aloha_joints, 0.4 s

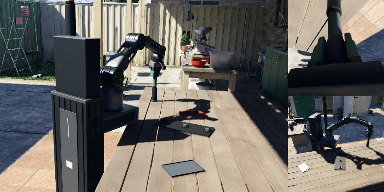R joints -10 49 59 13 67 108, 654 140 195, 7 21 -97, -97 23 -2, 34. Torso joints 467. Base. Camera -1044 -1083 571, 77 59 -25, 62 -79 3
[-0.169, 0.854, 1.037, 0.224, 1.162, 1.886, 0.37, 0.467, 0.000, 0.000, 0.000]

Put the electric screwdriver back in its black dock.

[-0.172, 0.858, 1.032, 0.220, 1.173, 1.893, 0.60, 0.467, 0.000, 0.000, 0.001]
